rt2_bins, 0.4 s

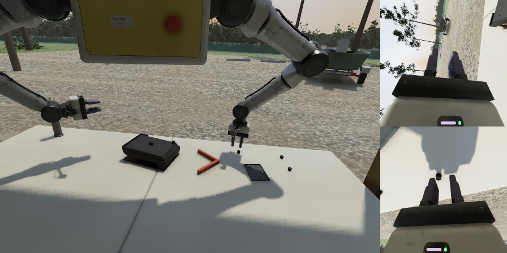R 242 -401 815, -1 1 -100, 43 90 0, 26. L 317 250 995, 43 -90 0, 0 0 -100, 26. Base. Camera -604 -33 1287, 91 -14 -40, -14 -99 3

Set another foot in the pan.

0 129 117 111 128 128 128 183 128 128 128 128 128 128 185 128 128 128
